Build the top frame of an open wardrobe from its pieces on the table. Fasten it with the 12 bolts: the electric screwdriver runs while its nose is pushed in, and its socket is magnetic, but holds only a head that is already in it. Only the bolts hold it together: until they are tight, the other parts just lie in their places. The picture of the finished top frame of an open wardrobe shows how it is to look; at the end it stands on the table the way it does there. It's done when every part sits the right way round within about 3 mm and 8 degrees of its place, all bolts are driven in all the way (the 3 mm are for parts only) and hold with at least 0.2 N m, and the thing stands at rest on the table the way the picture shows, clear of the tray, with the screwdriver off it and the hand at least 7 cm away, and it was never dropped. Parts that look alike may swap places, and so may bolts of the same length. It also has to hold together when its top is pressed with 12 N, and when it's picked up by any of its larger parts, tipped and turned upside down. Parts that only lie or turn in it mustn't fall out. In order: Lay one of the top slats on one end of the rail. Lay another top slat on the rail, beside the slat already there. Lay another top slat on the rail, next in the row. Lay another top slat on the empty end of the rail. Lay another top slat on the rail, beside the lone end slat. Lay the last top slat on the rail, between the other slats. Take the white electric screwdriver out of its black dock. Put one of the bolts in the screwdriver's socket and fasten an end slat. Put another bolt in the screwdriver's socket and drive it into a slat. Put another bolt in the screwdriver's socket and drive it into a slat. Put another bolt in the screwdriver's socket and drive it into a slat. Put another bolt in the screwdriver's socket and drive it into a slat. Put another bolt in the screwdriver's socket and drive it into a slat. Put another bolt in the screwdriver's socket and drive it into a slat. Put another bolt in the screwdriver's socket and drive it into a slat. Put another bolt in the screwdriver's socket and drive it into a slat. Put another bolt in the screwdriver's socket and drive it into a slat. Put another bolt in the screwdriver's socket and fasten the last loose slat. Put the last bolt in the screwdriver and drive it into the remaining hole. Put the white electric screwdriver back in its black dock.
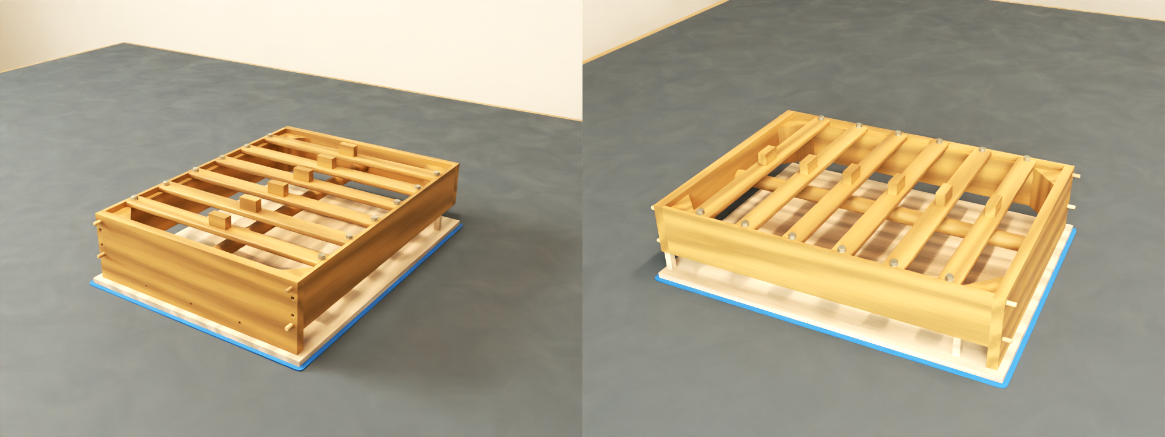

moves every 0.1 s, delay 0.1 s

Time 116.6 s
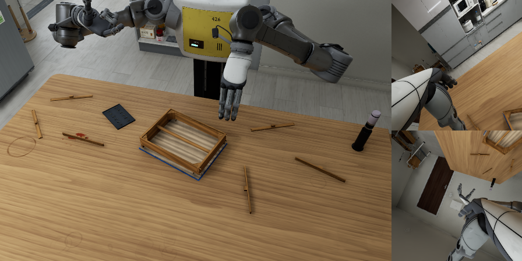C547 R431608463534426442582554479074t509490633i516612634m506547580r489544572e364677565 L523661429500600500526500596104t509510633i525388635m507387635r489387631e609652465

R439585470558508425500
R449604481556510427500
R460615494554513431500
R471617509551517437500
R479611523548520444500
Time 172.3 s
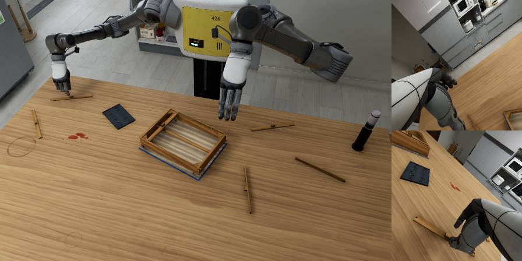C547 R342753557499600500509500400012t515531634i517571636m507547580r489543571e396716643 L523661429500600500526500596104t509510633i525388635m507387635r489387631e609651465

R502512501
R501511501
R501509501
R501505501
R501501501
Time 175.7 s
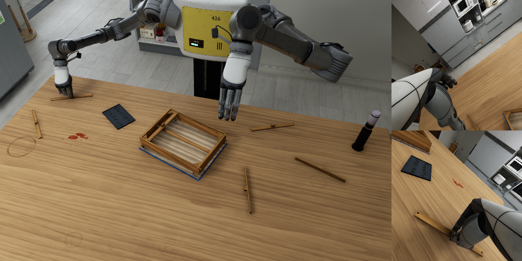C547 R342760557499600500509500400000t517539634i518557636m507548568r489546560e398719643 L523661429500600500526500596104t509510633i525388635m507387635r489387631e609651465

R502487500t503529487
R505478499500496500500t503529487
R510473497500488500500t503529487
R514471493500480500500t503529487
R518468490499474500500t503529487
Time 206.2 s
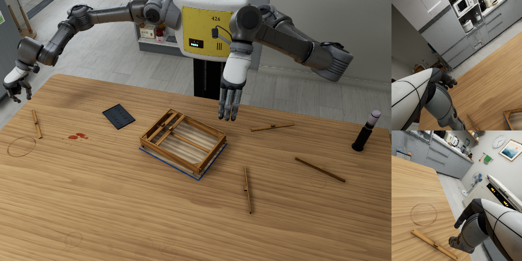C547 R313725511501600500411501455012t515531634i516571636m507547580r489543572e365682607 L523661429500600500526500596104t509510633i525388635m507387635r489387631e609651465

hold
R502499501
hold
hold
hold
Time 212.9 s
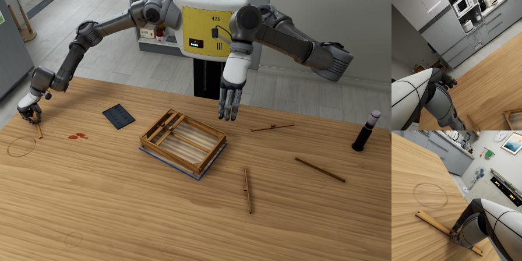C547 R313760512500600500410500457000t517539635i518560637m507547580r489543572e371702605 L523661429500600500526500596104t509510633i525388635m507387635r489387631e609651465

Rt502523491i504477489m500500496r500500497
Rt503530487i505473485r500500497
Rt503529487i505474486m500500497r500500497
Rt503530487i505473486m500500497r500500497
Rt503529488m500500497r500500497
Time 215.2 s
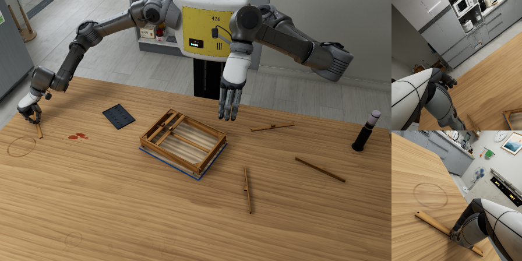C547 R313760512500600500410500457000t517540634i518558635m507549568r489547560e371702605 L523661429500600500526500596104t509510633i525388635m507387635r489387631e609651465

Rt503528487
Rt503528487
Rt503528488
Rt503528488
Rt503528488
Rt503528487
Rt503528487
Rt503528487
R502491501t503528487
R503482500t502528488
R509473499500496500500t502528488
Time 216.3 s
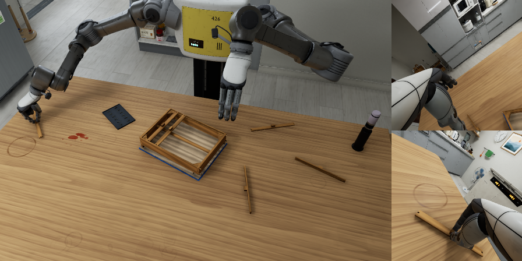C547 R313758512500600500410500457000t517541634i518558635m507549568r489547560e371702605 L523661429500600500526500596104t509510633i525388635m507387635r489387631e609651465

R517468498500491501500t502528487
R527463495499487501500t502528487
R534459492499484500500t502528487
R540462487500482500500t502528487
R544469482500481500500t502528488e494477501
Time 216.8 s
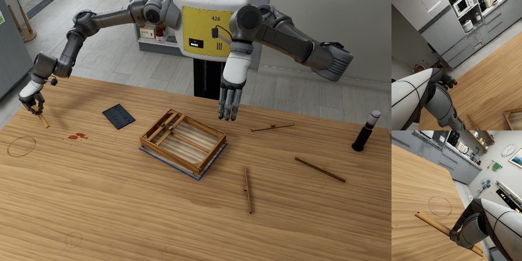C547 R324741509498600499420498440000t517541634i518558635m507549568r489547560e368692611 L523661429500600500526500596104t509510633i525388635m507387635r489387631e609651465

R547479477500480499500t502528488
R548486474499479499500t502528488
R549492471499480500500t502528487
R550497470499481500500t502528487
R550499471499481499500t502528487
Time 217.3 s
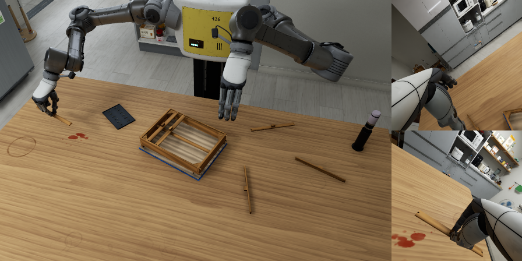C547 R348733496498600498445497416000t517540634i518558635m507549568r489547560e366686608 L523661429500600500526500596104t509510633i525388635m507387635r489387631e609651465

R551499474499481499500t502528488
R553499479499481499500t502528488
R556499483499480500500t502528488
R558499488499481500500t502528487
R559499491499481499500t502528487
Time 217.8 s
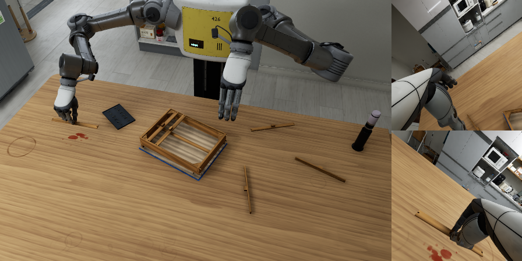C547 R374733484498600497476496403000t517540634i518558635m507549568r489547560e366690599 L523661429500600500526500596104t509510633i525388635m507387635r489387631e609651465

R558500494499481499500t502528487
R558500496499481499500t502528487
R558501498499481499500t502528488
R558501499499482499500t502528488
R558501498499482499500t502528488
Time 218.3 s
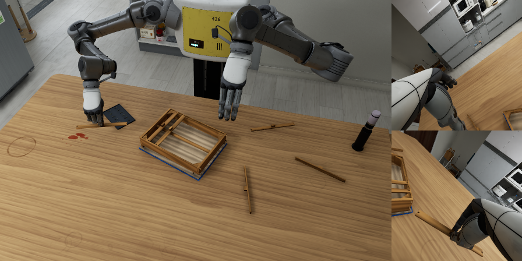C547 R404734481500600495508495400000t517541634i518558635m507549568r489547560e366695591 L523661429500600500526500596104t509510633i525388635m507387635r489387631e609651465

R558500497499481499500t502528487
R558500497499481499500t502528487
R557500498499482499500t502528487
R557500498500482499500t502528488
R558501497500481499500t502528488
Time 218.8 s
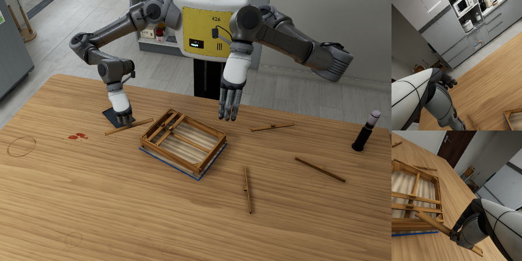C547 R432735480502600494539494408000t517541634i518558635m507549568r489547560e370703577 L523661429500600500526500596104t509510633i525388635m507387635r489387631e609651465

R558501497499481498500t502528488
R558500497499482498500t502528488
R557500498499482499500t502528487
R557500498499482499500t502528487
R554500498500482499500t502528487
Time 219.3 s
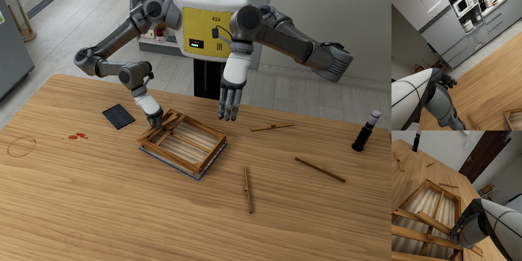C547 R462736478504600494567493426000t517541634i518558635m507549568r489547560e378710557 L523661429500600500526500596104t509510633i525388635m507387635r489387631e609651465

R549501499500483499500t501528488
R535505499500488499500t501528488
R521510500499494499500t501528488
R509509501t501528488
Rt501528487
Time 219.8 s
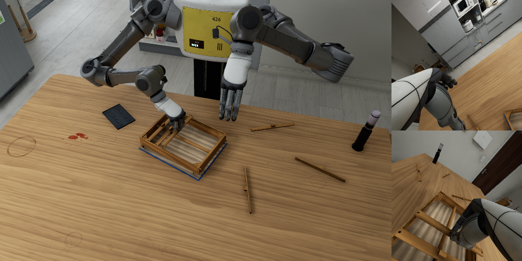C547 R481739477506600495581492441000t517541634i518558635m507549568r489547560e388714542 L524661429500600500526500596104t509510633i525388635m507387635r489387631e609651465

Rt501528487
Rt501528487
Rt501528488
Rt501528488
Rt501528488
Rt501528488
Rt501528487
Rt501528487
Rt501528487
Rt501528488
Rt501528488
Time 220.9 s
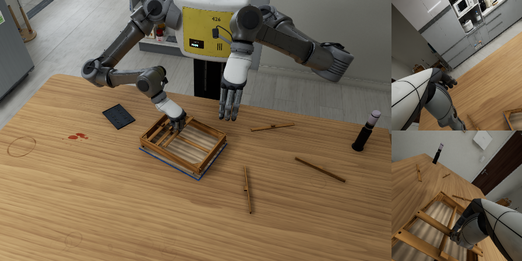C547 R481739477507600495580491441000t517541634i518558635m507549568r489547560e388715543 L523661429500600500526500596104t509510633i525388635m507387635r489387631e609651465

Rt501528488
Rt501528488
Rt501528487
Rt501528487
Rt501528487
Rt501528488
Rt501528488
Rt501528488
Rt501528488
Rt501528488
Rt501528487
Rt501528487
Rt501528487
Rt501528488
Rt501528488
Rt500528488
Rt501528488
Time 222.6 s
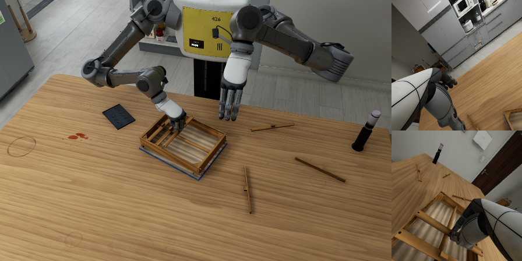C547 R481739477507600495580491441000t517541634i518558635m507549568r489547560e388715543 L523661429500600500526500596104t509510633i525388635m507387635r489387631e609651465

Rt500528488
Rt500528487
Rt500528487
Rt500528487
Rt500528488
Rt500528488
Rt500528488
Rt500528488
Rt500528488
Rt500528487
R500500501t500528487
R501503501499500501500t500528488
R501507501497500503500t500528488
R501507501t500528488
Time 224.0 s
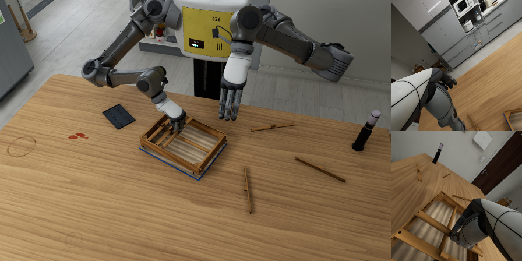C547 R481740477506600494580492441000t517541634i518558635m507549568r489547560e389716543 L523661429500600500526500596104t509510633i525388635m507387635r489387631e609651465

R501505502t500528488
R501503502t500528488
R501501502t500528487
R501501502501500499500t500528487
R501501502502500498500t500528488
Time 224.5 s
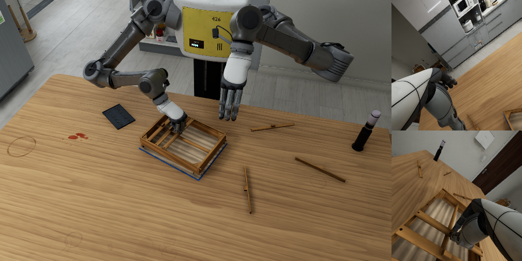C547 R481742477504600492581492441000t517540634i518558635m507549568r489547560e389718544 L523661429500600500526500596104t509510633i525388635m507387635r489387631e609651465

R500502501t500528488
R500502501501499499500t500528488
R500502501501499499500t500528488
R500501501501500499500t500528488
Rt500528488
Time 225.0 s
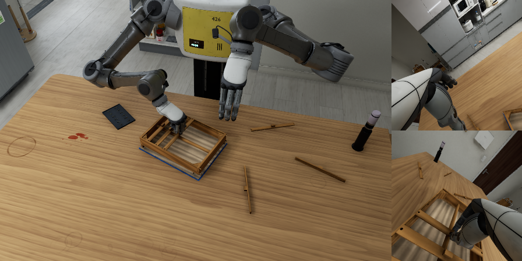C547 R481744477506600495581492442000t517541634i518558635m507549568r489547560e389718544 L523661429500600500526500596104t509510633i525388635m507387635r489387631e609651465

Rt500528487
Rt500528488
Rt500528488
Rt500528488
Rt500528488
Rt500528488
Rt500528488
Rt500528488
Rt500528488
Rt500528488
Rt499528488
Rt499528488
Rt499528488
Rt499528488
Rt499528488
Rt499528488
Rt499528488
Rt499528488
Rt499528488
Rt499528488
Rt499528488
Rt499528488
Rt499528488
Rt499528488
Rt499528488
Rt499528488
Rt499528488
Rt499528488
Rt499528488
Rt499528488
Rt499528488
Rt499528488
Rt499528488
Rt499528488
Rt499528488
Rt499528488
Rt499528488
Rt499528488
Rt499528488
Rt499528488
R500500501t499528488
R500502501t499528488
Rt499516494i503483493
R500501502t500501500i500498500
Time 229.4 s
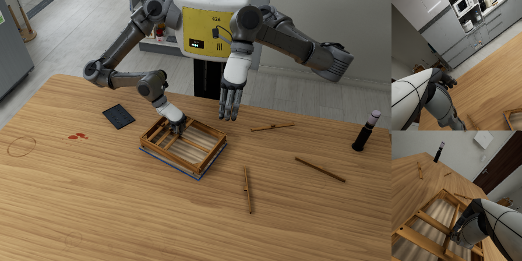C547 R481744477507600495581492441000t517540634i518558635m507549568r489547560e389718544 L524661429500600500526500596104t509510633i525388635m507387635r489387631e609651465

Rt500499500i500501500
hold
Rt500499500i500500499
hold
Rt500498500i500502500
Rt499493500i499507500m500499503r500499503
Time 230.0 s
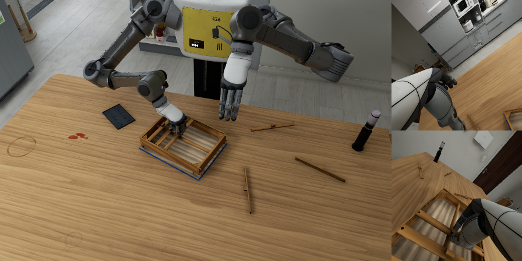C547 R481745477507600495581492441000t517538634i517561636m507549568r489547560e389718545 L524661429500600500526500596104t509510633i525388635m507387635r489387631e609651465

Rt499490500i499511499m500499505r500497507
Rt499494500i499508500m500499508r500497507
Rt500499500i500503500m500500505r500498506
Rm499501504r500499504
Ri500499500m499500502r500500503
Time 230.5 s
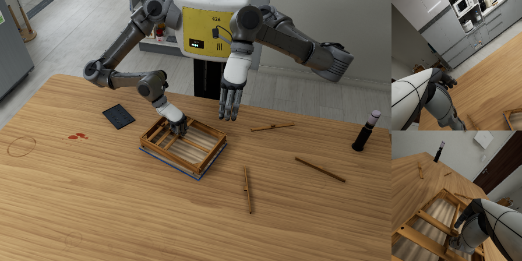C547 R481745477507600495581492441013t515530634i516571635m507548575r489544568e389718545 L523661429500600500526500596104t509510633i525388635m507387635r489387631e609651465

Rt500501500m500500502
Rm500500502
Rm500500502
Rm500500502
hold
Rm500499501
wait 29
Li499500500m500505500r500501500
Li496500500m499530495r499519501
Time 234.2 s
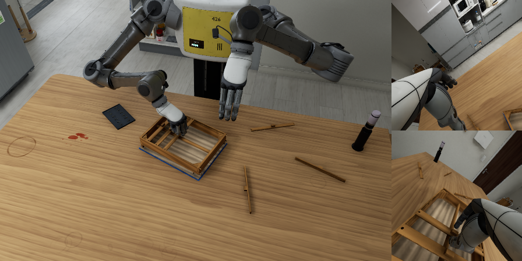C547 R481745477507600495581492441011t515532634i517570635m507547580r489544571e389718545 L523661429500600500526500596104t509510633i525388635m507388635r489387631e609651465

Li494500500m499557473r499551488
Li493500500m500554455r500565456
Lm500529454r501544447
Lm501508478r502516461
Lm501502492
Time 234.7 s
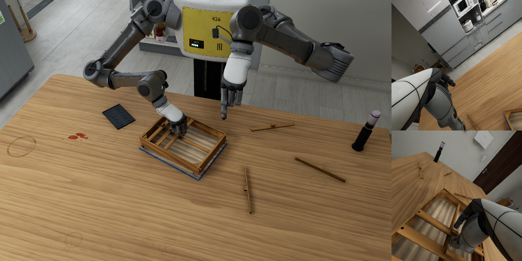C547 R481745477507600495581492441011t515532634i517570635m507547580r489544571e389718545 L523661429500600500526500596074t509510633i517388634m506452586r488457584e609651465

Lm501501496r501501493
Lr500499495
hold
hold
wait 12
R500496501 L501502501500501500500t501495501i500508502
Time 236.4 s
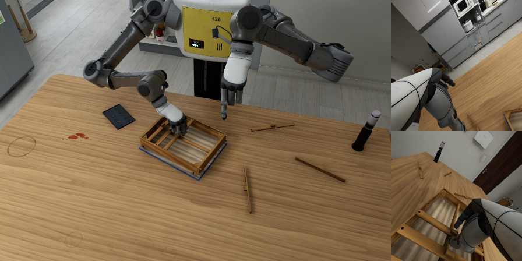C547 R481745477507600495581492441011t515532634i517570635m507547580r489544571e389718545 L523661429500600500526500596073t509510633i516388634m507453581r489457572e609651465

R500487501 L502511501500505500500t501493501i500510502
R497479501 L505522500500510500500t502492501i500511501
R488475500 L508535499500514500500t502492500i500509500
R476475498501500501500 L510544498500518500500t501497500i500503500
R463475498 L510549499500520501500t501498500i500503500
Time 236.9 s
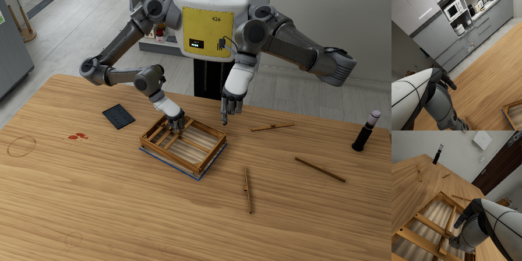C547 R476735477506600495581492441011t515532634i517570635m507547580r489544571e384711544 L526674428501600500545500590055t511499634i517402636m507453581r489457572e617660469

R454474497501500501500 L510549498500521501500t501497500i500503500
R450473497 L510550499500521501500
R448473497501500501500e476466522 L511550498500521500500t501497500i500503500
R449474498 L511551498500521500500t501497500i500503500
R450475498501500501500 L510551498500521501500t501497500i500503500
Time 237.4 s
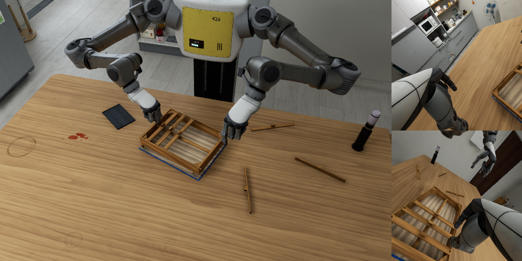C547 R454723475505600496581494441011t515532634i517570635m507547580r489544571e373696552 L531698427500600500572500569049t511495634i517406636m507453581r489457572e627673475

R450475498501500501500 L510551497500520501500t501497500i500503500
R450475498501500502500 L511551497500520500500t501497500i500504500
R450475497 L511551497500521500500t501497500
R451475497501500501500 L510550498500521500500t501497500i500504500
R451475497502500501500 L509550498500521501500t501497500i500504500
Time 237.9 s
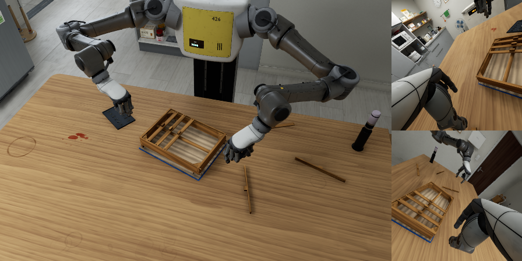C547 R428711474503600497581495441011t515532634i517570635m507547580r489544571e365680564 L536725425500600500592500538042t512490634i517411636m507453581r489457572e632684482

R450475497 L509550498499521500500i500504500
R451474497501500502500 L510548498499520500500t500497500i499505500
R451475498 L509542498500517500500i500505500
R453475498501500502500 L507532499500513500500t501497500i500506500
R457477498 L504520500500509500500t500497500i500507500
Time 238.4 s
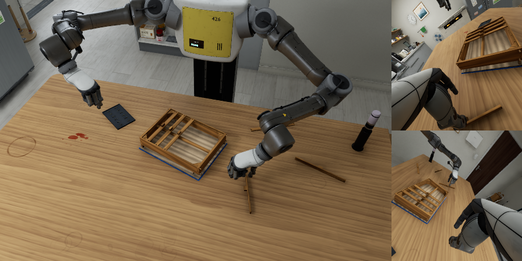C547 R402698472502600498581498441011t515532634i517570635m507547580r489544571e363671568 L540749424499600501600501505034t512487634i516419636m507453581r489457572e629694483

R468483499 L503508501t501497500i500506500
R479489499 Lt501497500i500507500
R491494500 L501499501t501496500i500507500
Lt501495500i500507499
Lt501495500i501507499
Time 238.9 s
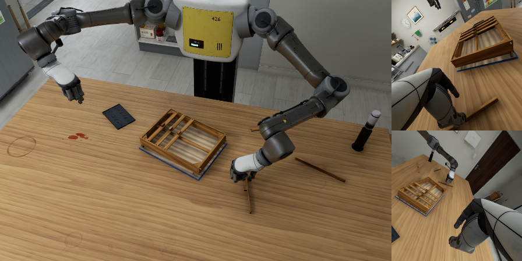C547 R389692471501600499581499441011t515532634i517570635m507547580r489544571e363667567 L541753424500600500600500500024t513481634i516430636m507453580r489457572e628696483

Lt501495500i501506500
Lt501495500i500504500
Lt501495500i500504500
Lt501495500i500503500
Lt501495500
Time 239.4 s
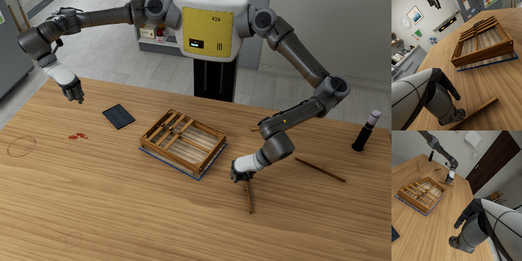C547 R390692471500600499581499441011t515532634i517570635m507547580r489544571e363667567 L541753424500600501600500500012t515474634i517438635m507453580r489457572e628696482

Lt501495500
Lt501495500
Lt501495500
Lt501496500
Lt501496500
